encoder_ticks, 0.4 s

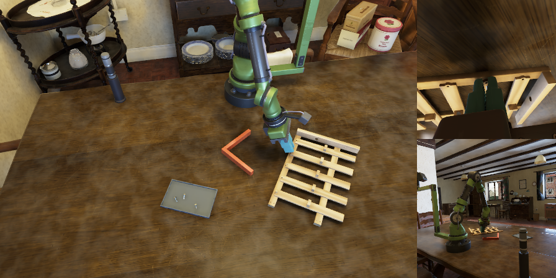R joints 34 23 32 133 27 27 73, 328 68 797, 15 41 -90, -91 41 4, 6. Camera 884 -242 1508, -66 6 -74, 14 99 -4
2430,2313,2416,3564,2356,2350,2875,6

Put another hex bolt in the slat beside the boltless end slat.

2431,2321,2416,3566,2360,2341,2871,0
